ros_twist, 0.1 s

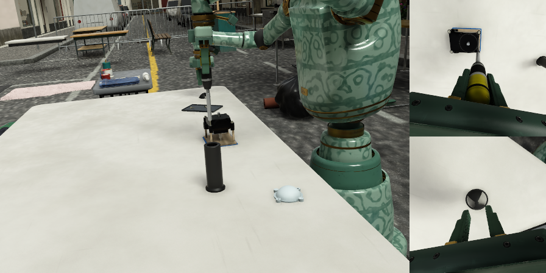R 436 -545 71, 0 0 -100, -65 76 0, 30. L 514 155 243, 3 0 -100, 18 98 0, 31. Base. Camera 680 1366 428, -11 -95 -31, -99 14 -8

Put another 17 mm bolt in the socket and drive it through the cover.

right_twist: {linear: {x: 0.000, y: 0.000, z: 0.000}, angular: {x: 0.00, y: 0.00, z: 0.00}}
right_gripper: {position: 0.030}
left_twist: {linear: {x: -0.002, y: 0.002, z: -0.010}, angular: {x: 0.00, y: 0.00, z: 0.00}}
left_gripper: {position: 0.021}
cmd_vel: {linear: {x: 0.000, y: 0.000}, angular: {z: 0.00}}
